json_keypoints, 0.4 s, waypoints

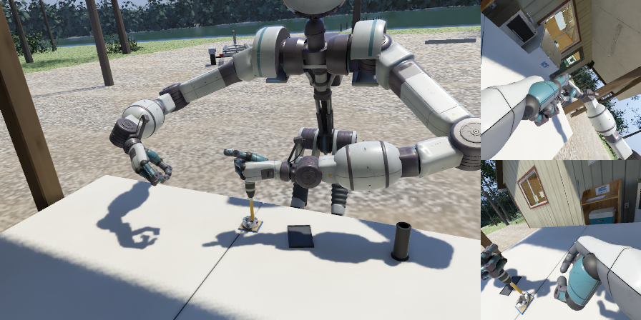R 639 -352 200, -26 72 -64, 94 34 0, 1, tips 24 43 133, 27 74 135, 8 54 92. L 517 -166 238, -42 -91 1, -90 42 6, 0, tips 84 -118 98, 32 -44 78, 7 -43 73. Base. Camera 1418 326 675, -81 -43 -39, -43 90 -8
{"right": {"points": [670.7, -438.8, 277.2, 629.5, -355.8, 200.2, 648.9, -348.8, 200.1], "thumb": [24.3, 42.9, 132.9], "index": [26.7, 73.6, 135.3], "middle": [8.4, 54.0, 92.4]}, "left": {"points": [567.2, -57.3, 236.8, 507.5, -161.8, 238.8, 525.6, -170.3, 237.7], "thumb": [83.8, -117.8, 98.3], "index": [32.0, -44.5, 77.9], "middle": [6.7, -43.4, 72.6]}, "base": [0.0, 0.0, 0.000]}

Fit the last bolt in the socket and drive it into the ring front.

{"right": {"points": [670.6, -438.8, 277.3, 629.4, -355.8, 200.2, 648.8, -348.8, 200.2], "thumb": [24.4, 43.2, 132.9], "index": [26.6, 73.5, 135.2], "middle": [8.1, 54.2, 92.3]}, "left": {"points": [567.4, -57.2, 237.6, 507.7, -161.7, 239.2, 525.8, -170.2, 238.1], "thumb": [83.2, -118.2, 98.5], "index": [32.4, -49.2, 73.5], "middle": [6.8, -48.5, 69.1]}}
